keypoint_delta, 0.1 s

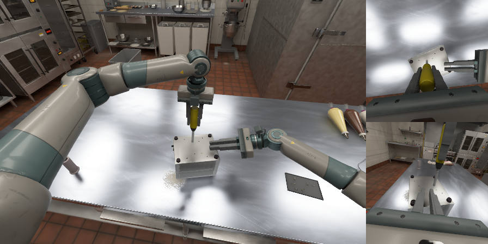R 133 572 444, -93 33 14, 15 0 99, 15. L 46 470 491, 0 100 0, 99 0 -15, 33. Camera 756, 0 69 72, 100 0 0

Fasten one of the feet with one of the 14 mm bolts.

R531498495502508496501507497 L499498500492500502512500499
